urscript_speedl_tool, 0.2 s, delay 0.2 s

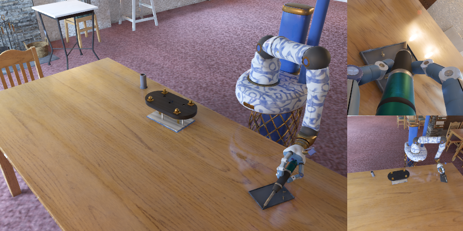R 427 875 921, -60 35 -72, -80 -23 56, 21, tips 0 -25 145, 15 8 145, -12 4 146. Base. Camera 933, 0 54 84, 100 0 0

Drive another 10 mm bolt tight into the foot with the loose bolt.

speedl(in_tool([0.004, 0.010, -0.040, 0.00, 0.00, 0.00]), a=5)
rq_move(245)
set_thumb([0.000, 0.000, 0.000])
set_index([-0.005, 0.000, -0.005])
set_middle([0.000, 0.000, 0.000])
set_base([0.000, 0.000, 0.00])
